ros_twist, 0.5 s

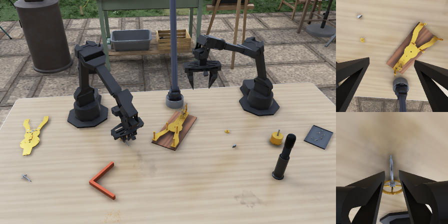R 298 -268 28, -29 -18 -94, 54 -84 0, 20. L 281 72 286, -1 1 -100, 1 -100 -1, 66. Camera 1282 -183 918, -79 9 -60, 11 99 0

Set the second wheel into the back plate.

right_twist: {linear: {x: 0.000, y: 0.000, z: -0.024}, angular: {x: 0.00, y: 0.00, z: -0.01}}
right_gripper: {position: 0.021}
left_twist: {linear: {x: 0.000, y: 0.000, z: 0.000}, angular: {x: 0.00, y: 0.00, z: 0.00}}
left_gripper: {position: 0.066}
